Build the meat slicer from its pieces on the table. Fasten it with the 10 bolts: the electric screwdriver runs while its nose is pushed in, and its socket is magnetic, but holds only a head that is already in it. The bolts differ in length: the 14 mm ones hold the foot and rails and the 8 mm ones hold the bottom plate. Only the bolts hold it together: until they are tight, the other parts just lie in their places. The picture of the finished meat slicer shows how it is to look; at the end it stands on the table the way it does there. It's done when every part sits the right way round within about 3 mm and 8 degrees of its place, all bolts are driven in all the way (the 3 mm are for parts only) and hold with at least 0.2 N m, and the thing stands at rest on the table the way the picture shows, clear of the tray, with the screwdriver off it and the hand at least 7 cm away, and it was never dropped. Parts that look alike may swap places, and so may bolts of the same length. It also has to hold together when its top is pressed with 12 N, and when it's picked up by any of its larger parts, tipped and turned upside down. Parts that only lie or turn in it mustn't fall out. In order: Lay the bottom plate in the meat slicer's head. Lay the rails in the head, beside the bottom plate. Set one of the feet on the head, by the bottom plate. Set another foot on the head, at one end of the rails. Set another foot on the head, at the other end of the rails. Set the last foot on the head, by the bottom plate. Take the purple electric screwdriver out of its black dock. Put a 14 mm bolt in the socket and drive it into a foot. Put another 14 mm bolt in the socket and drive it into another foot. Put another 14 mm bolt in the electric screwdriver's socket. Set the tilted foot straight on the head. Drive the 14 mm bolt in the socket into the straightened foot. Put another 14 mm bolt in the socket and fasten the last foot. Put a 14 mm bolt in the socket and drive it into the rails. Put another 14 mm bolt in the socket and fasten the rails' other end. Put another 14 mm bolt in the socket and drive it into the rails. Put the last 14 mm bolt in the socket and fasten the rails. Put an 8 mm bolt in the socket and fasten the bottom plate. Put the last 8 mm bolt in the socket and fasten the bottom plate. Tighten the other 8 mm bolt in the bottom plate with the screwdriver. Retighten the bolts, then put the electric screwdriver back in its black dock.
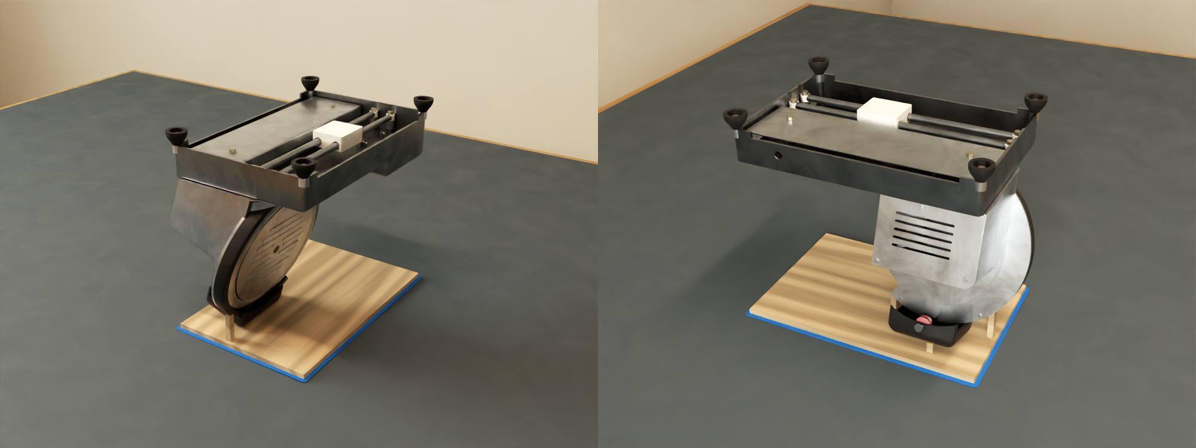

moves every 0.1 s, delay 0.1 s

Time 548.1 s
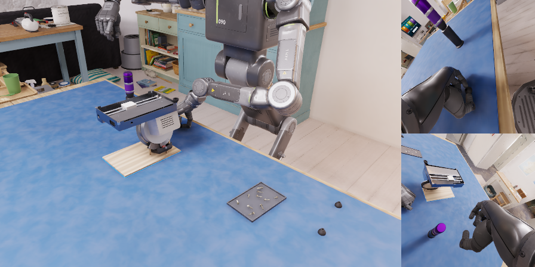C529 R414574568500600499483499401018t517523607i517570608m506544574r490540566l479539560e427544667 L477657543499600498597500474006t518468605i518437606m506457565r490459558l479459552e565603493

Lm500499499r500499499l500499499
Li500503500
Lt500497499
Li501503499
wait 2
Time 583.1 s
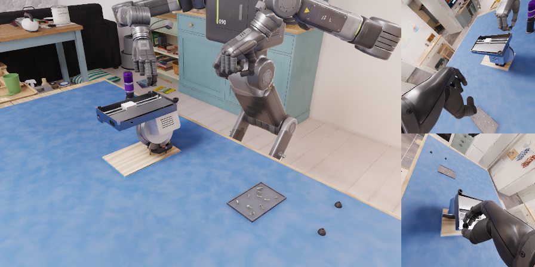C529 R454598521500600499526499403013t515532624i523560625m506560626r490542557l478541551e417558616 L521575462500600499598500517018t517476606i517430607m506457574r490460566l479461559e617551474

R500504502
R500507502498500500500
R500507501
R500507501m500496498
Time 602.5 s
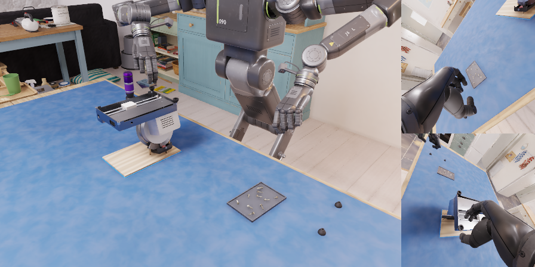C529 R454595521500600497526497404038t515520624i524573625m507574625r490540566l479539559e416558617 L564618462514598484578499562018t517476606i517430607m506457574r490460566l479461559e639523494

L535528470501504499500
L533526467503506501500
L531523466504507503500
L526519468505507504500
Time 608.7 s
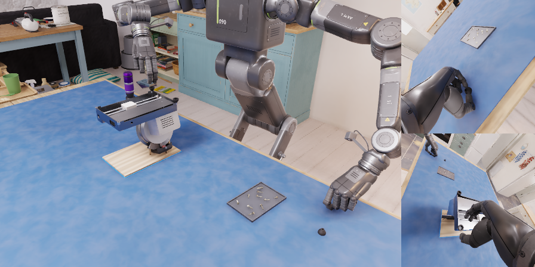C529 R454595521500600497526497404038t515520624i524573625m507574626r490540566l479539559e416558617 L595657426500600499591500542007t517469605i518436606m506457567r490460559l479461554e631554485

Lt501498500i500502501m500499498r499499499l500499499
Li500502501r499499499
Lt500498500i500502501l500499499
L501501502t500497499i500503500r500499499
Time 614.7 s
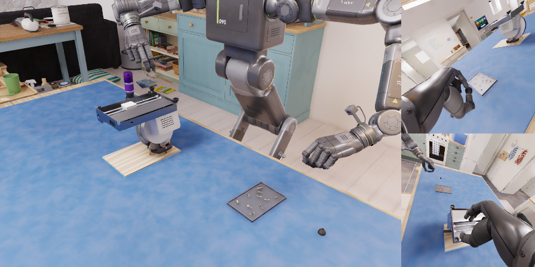C529 R455583517527596494518489402036t515521624i524572625m506573625r490540566l478539560e416557616 L572629438453588499585545528006t517468606i518438607m506456564r490457556l478458551e630535483

R499481493499503487500 L461465523499505523500
R499480493499503487500 L462465523498505522500
R499479493499503487500 L462464523498505521500i501504498
R499480492499503487500 L461464523498504521500
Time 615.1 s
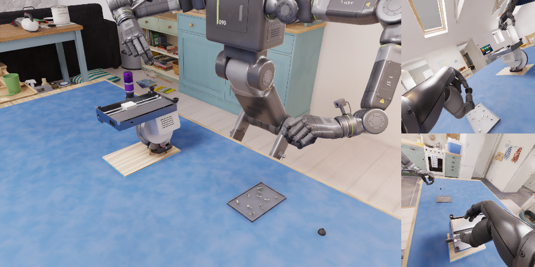C529 R455575513543590492513485402036t515521624i524572625m506573625r490540566l478539560e416557615 L556614447428569502568570521006t517468606i518438607m506456564r490457556l478458551e630536483

R499480492499503487500 L461465523498503520500
R499481493499503486500 L460465523497503518500
R498481493499503486500 L460464524497503517500
R499481493499503487500 L461464525497503516500
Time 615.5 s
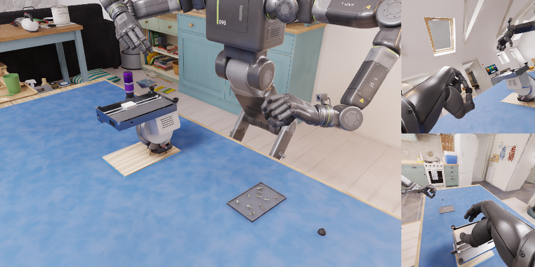C529 R455567510558581489506482402036t515521624i524572625m506573625r490540566l478539560e417558612 L540599456412548504548587515006t517468606i518438607m506456564r490457556l478458551e631539483

R499480493499503487500 L461464525496502516500
R499481493499503487500 L461465524496502515500
R499480493499503487500 L461465525496503515500
R500481494499502487500 L461464525495503515500e490534498
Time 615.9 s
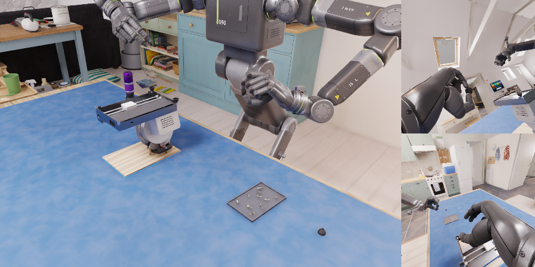C529 R455559507571568485498481402036t515521624i524572625m506573625r490540566l478539560e417559610 L523585465404528505528595510006t517468606i518438607m506456564r490457556l478458551e630547483

R500481494499502487500 L460465525495503515500
R499481494499503487500 L459464524495504515500
R499481493499503487500 L459465524495504514500t501496498
R500481493498503487500 L459465525494505514500
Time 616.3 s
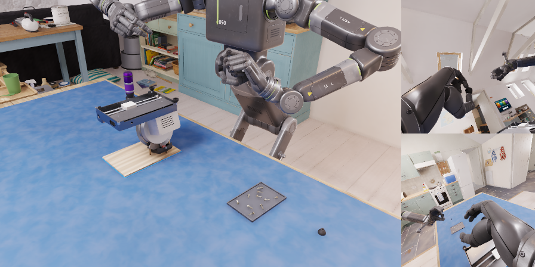C529 R456551503582555482492481402036t515521624i524572625m506573625r490540566l478539560e418561608 L507570475401508508508600502006t517468606i518438607m506456564r490457556l478458551e625562483

R500482494499503487500e502502496 L459465526494505514500
R500481494499503487500 L459465525494505515500
R501482494499503488500 L460466524495505514500
R504485494499502489500 L464470521496505512500
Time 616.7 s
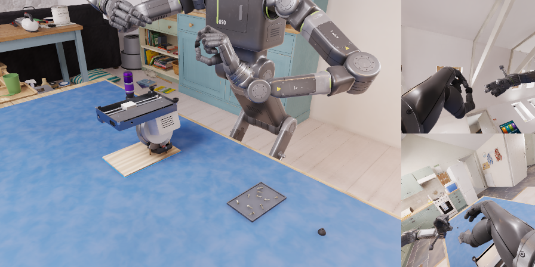C529 R456543500589539478484482403036t515521624i524572625m506573625r490540566l478539560e419562606 L491556484402489515488599494006t518468606i518438607m506456564r490457556l478458551e610579481

R507488495499502491500 L471474517496504510500
R512493495499502494500 L480482512497503507500
R517498495499501496500 L488488508498502505500
R522502495 L495494504
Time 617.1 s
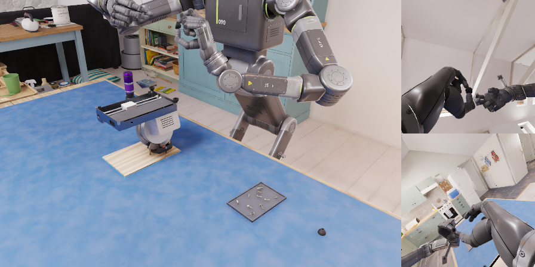C529 R458538497593527475479483404036t515521624i524572625m506573625r490540566l478539560e420563604 L478545491405476522473596490005t518468606i518438607m506456564r490457556l478458551e592587479

R522504495
R521504496
R517504497e500498497
R513503498
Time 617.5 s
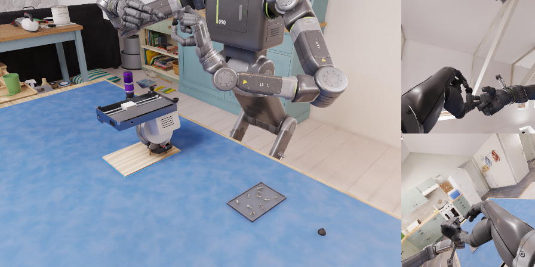C529 R466540495593525475479483404036t515521624i524572625m506573625r490540566l478539560e421565602 L477544492406474523471595490005t518468606i518438607m506456564r490457556l478458551e590587479

R507501499
hold
hold
R501499502
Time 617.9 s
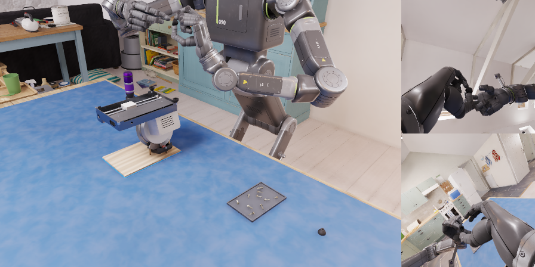C529 R470541494593525475479483404036t515521624i524572625m506573625r490540566l478539560e421564601 L477544492406474523471595490005t518468606i518438607m506456564r490457556l478458551e590587479

hold
hold
hold
hold
R500499501
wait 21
Lt500496499
hold
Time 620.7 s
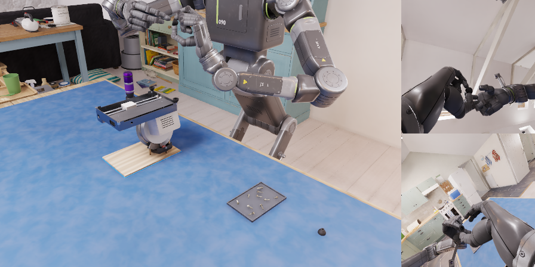C529 R470541494593525475479483404036t515521624i524572625m506573625r490540566l478539560e421564601 L477544492406474523471595490005t518468606i518438607m506456564r490457556l478458551e590587479

hold
Lt500496498
hold
hold
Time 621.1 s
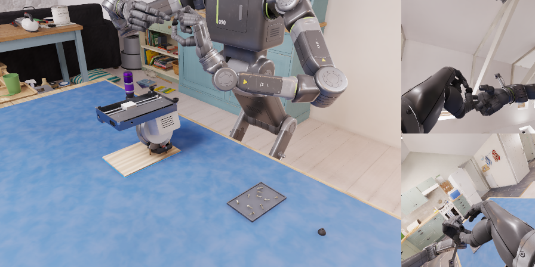C529 R470541494593525475479483404036t515521624i524572625m506573625r490540566l478539560e421564601 L477544492406474523471595490005t517468607i518438607m506456564r490457556l478458551e590587479

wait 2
R502500501
R504501501
R508502500
R510503500500499500500
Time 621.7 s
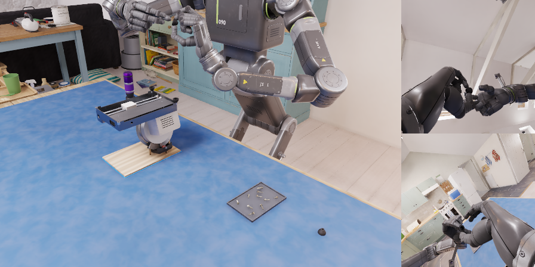C529 R471541494593525475479483404036t515521624i524572625m506573625r490540566l478539560e421564601 L477544492406474523471595490005t517468607i518438607m506456564r490457556l478458551e590587479

R511504500
R511504499
R510502499
R508501500 L500499502
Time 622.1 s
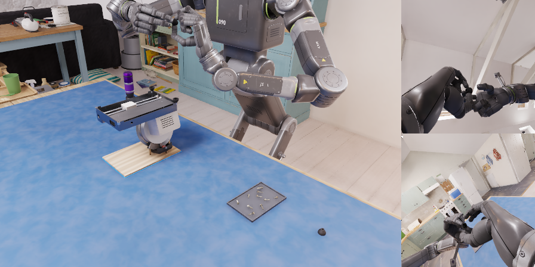C529 R475543493594525476480483404036t515521624i524572625m506573625r490540566l478539560e422565600 L477544492406474523471595490005t517468607i518438607m506456564r490457556l478458551e590587479

R505500501
R502499501500500500500
R501499501
Rt500502500i500498500m500499500
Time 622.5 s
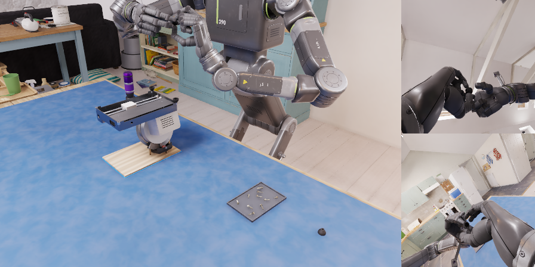C529 R477544493594525476480483404036t515521624i524572625m506573625r490540566l478539560e422565599 L477544492406474522471595490005t517468607i518438607m506456564r490457556l478458551e590587479

Rt500505500i500495500m500496500
Rt500505500i500495500
Rt500505500i500495500m500496500
Rt500504500i500495500m500496500
Rt500504500i500495500m500496500
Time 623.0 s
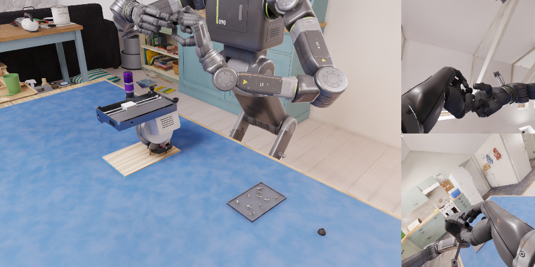C529 R477544493594525476480483403026t515526624i524567625m506569625r490540566l478539560e422565599 L477544492406474523471595490005t517468607i518438607m506456564r490457556l478458551e590587479

Rt500504500i500495500m500496500
Rt500504500i500494500m500496500
Rt500504500i500494500m500496500
Rt500504500i500499499m500496500
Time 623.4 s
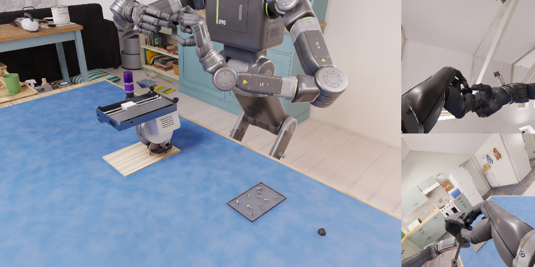C529 R477544493594525476480483404016t515531624i524561626m506564625r490540566l478539560e422565599 L477544492406474523471595490005t517468607i518438607m506456564r490457556l478458551e590587479

Rt499500500m500496500
Rm500495500
Rt500502499m500499500
Rt500508498i499497500m500499499l500500499
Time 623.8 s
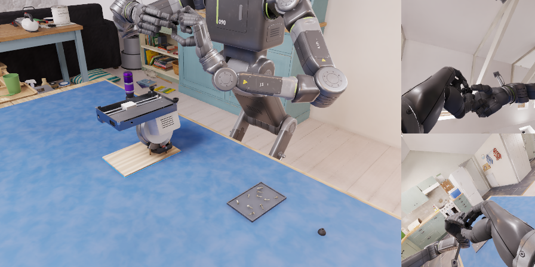C529 R477544493594525476480483404014t515531625i524561625m506560626r490540566l478539560e422565599 L477544492406474522471595490005t518468606i518438607m506456564r490457556l478458551e590587479

Rt501511497i499495499m500497498r500500497l501500497
hold
Rr500500497
Rt501508498m500496498r500500497l500500498
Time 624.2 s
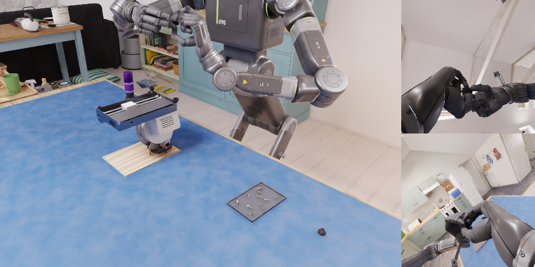C529 R477544493594525476480483403012t515533624i524561626m506561625r490540564l479539557e422565599 L477544492406474522471595490005t518468606i518438607m506456564r490457556l478458551e590587479

Rl500500498
Rr500500497l500501498
Rr500500497l501501498
Rl500501498
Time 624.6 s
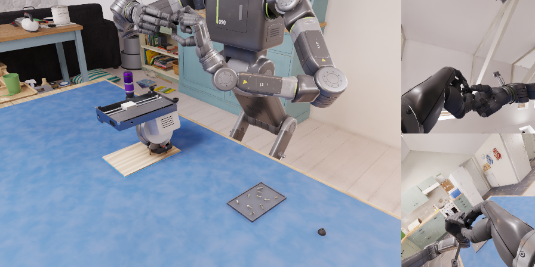C529 R477544493594525476480483404012t515533624i524560625m506561625r490540561l479539555e422565599 L477544492406474522471595490005t518468607i518438607m506456564r490457556l478458551e590587479

Rr500501498l500501498
hold
Rl500501499
Rr500501499
hold
Rr499501499
Rr499501499
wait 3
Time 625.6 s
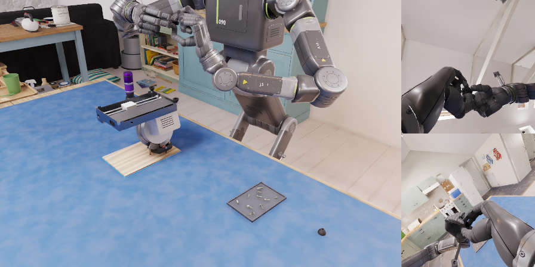C529 R477544493594525476480483404012t515533624i524560625m506561625r490542557l478542552e422565599 L477544492406474522471595490005t518468607i518438607m506456564r490457556l478458551e590587479

Lt500498499i500502499
Lt500501500i500499500
hold
Lt500502500i500498500
Lt500503500i500497500
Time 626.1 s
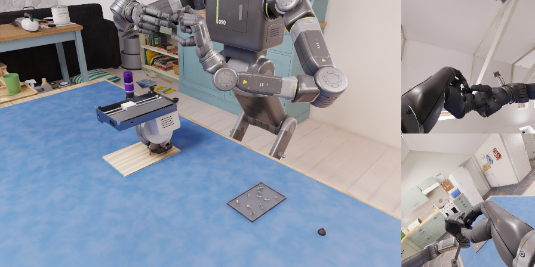C529 R477544493594525476480483404012t515533624i524560625m506561625r490542557l478542552e422565599 L477544492406474522471595490007t518469607i518438607m506456564r490457556l478458551e590587479

Lt500505501i500496500
Lt499508501i499494500m500501505r500501502l500501502
Lt499506501m500500506r500502507l500502506
Lt499503499i499496500m500500506r500502506
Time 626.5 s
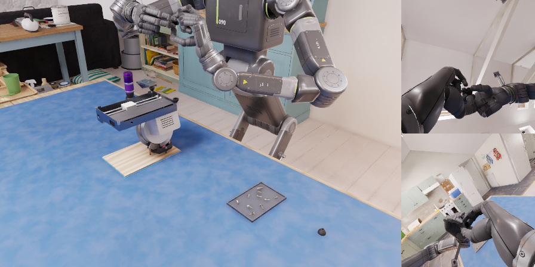C529 R477544493594525476480483403012t515533624i524560625m506560625r490542557l478542552e422565599 L477544492406474522471595490016t517475607i518432607m506456566r490458558l478459553e590587479

Lm500500506r500501503l500500502
Lr500500502l500500502
Lr500500502l501501502
Lm500500501l501501503
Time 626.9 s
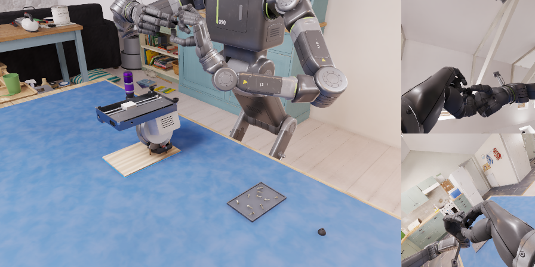C529 R477544493594525476480483403012t515533624i524560625m506560625r490542557l478542552e422565599 L477544492406474523471595490018t517477606i517429607m506456573r490460563l478460557e590587479

Lr500500502
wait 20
L501499501
R498499502 L503500500
R494499503500500501500 L506501500
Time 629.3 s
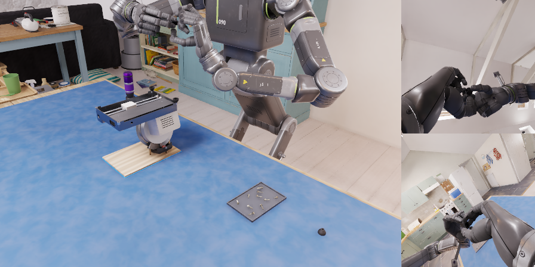C529 R477544493594525476480483403012t515533624i524560625m506560625r490542557l478542552e422565599 L477544492406474523471595490018t517477606i517429607m506456574r490460566l479461560e590587479

R489501504500500503500 L511502499
R484503504501500506500 L515503497e515492499
R480507504501500510500t502508498 L517507494501501500500
R477511503501499514500 L516511491503502499500
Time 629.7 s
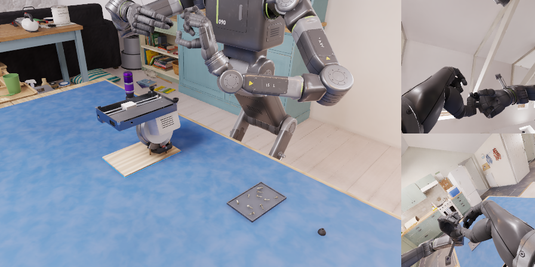C529 R472545494592531476481483403012t515533624i524560625m506560625r490542557l478542552e421565600 L482545490406474522471595490018t517477606i517429607m506456574r490460566l479461560e594586479

R476515503501499516500 L510518488506503496500
R476516502502500517500t501508498 L503521485508504493500
R475517502502500518500 L496523484509504488500
R473519501502500519500 L493523485509503483500
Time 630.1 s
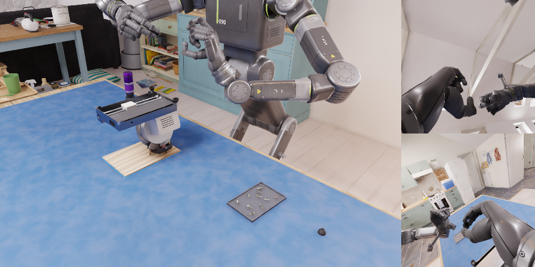C529 R462552494583551477485481403012t516533624i524560625m506560625r490542557l478542552e420561602 L485553485405479525478598499018t517477606i517429607m506456574r490460566l479461560e599584479

R471518500503501519500 L493520489508500478500
R471518499504501518500t500508498 L496514492506497473500
R473516499504501517500 L499509496503494469500
R475515498504501516500e498487497 L502505498501492467500
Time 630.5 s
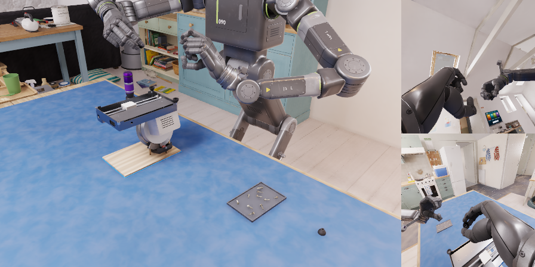C529 R450561494568571480489482402012t516533624i524560625m506560625r490542557l478542552e419556601 L482562480403507523510599510018t517477606i517429607m506456574r490460566l479461560e604578478

R477513498503501514500 L505502500499490467500
R477513497504501513500t501508498 L507501502499490466500
R479514496504502512500 L510500502498491466500
R479515496505502513500 L513501500498491465500
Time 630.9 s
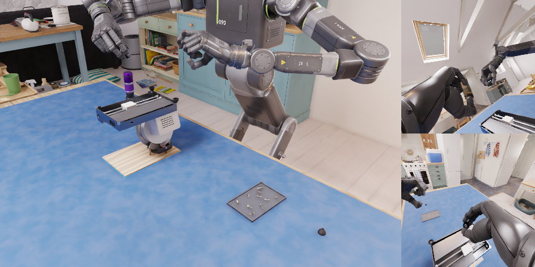C529 R440567492553583483491486401012t515533625i524560625m506560625r490542557l478542552e418552600 L485565479414550511551585514019t517477606i517429607m506456574r490460566l479461560e614568477

R478517495505502514500 L518501496498491466500
R476519494505501515500 L522503493499492466500
R474523493506501517500 L528505488499494466500
R474525493506501519500 L532508485498496467500
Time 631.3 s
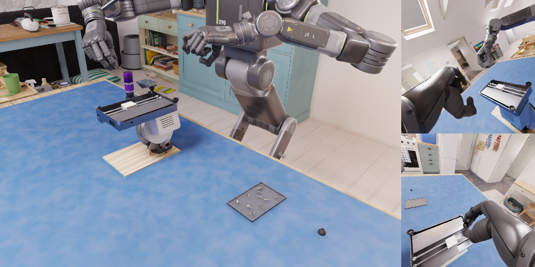C529 R430575490535593488491491401012t515533625i524560625m506560625r490542557l478542552e419549596 L493567477445584502582553521019t517477606i517429607m506456574r490460566l479461560e615560475

R475527493506501520500e505492487 L537509481498499469500
R476528493505501519500 L540511479499501472500
R480528494504501516500 L538511479499503476500
R485528495504501512500 L533511481499503481500
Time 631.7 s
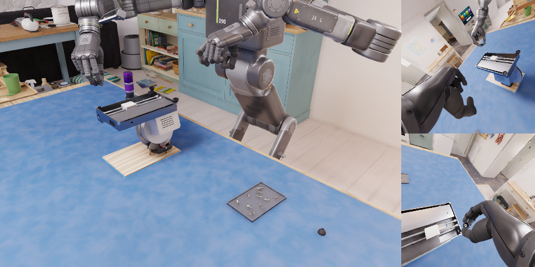C529 R419587486510599496492497400012t515533625i524560625m506560625r490542557l478542552e421547590 L510572468483598500596517521019t517477606i517429607m506456574r490460566l479461560e616552474

R490524497502501508500 L524507485499503487500
R495519499501500505500 L516505491500502492500
R497513501 L508502497500501496500
R499508502
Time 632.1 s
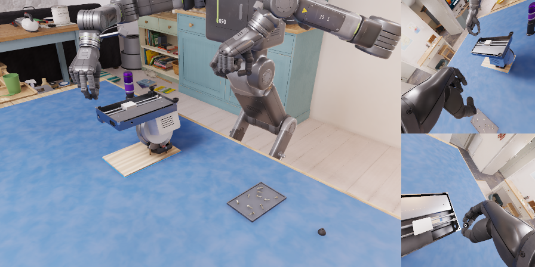C529 R415596485500600499491499400012t515533625i524560625m506560625r490542557l478542552e423550587 L519575463499600500598501517019t517477606i517429607m506456574r490460566l479461560e617550474

hold
hold
L500499501
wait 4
Rm500497499
hold
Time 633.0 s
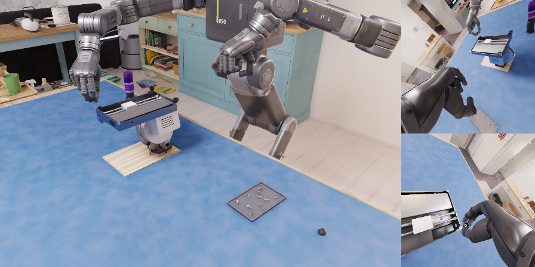C529 R415598485500600499491499400012t515533625i524560625m506560625r490542557l478542552e423551587 L520575462500600500598500517019t517477606i517429607m506456574r490460566l479461560e617549474

hold
hold
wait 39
R500500502500500499500t501507498
R500502502499500498500
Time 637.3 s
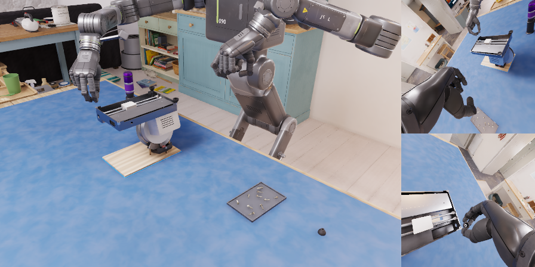C529 R415598485500600499491499400012t515533624i524560625m506560625r490542557l478542552e423551587 L520575462500600500598501517019t517477606i517429607m506456574r490460566l479461560e617549474

R499505502499500496500
R498508502499500495500
R499509502499500496500
R500508502
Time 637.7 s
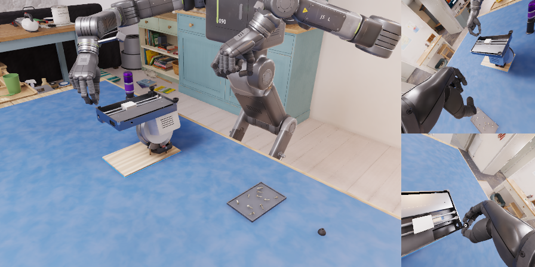C529 R415601485505600498491499400012t515533624i524560625m506560625r490542557l478542552e423553587 L520575462500600500598501517019t517477606i517429607m506456574r490460566l479461560e617549474

R500506502500500499500
R500504502
R500503501
R500502501
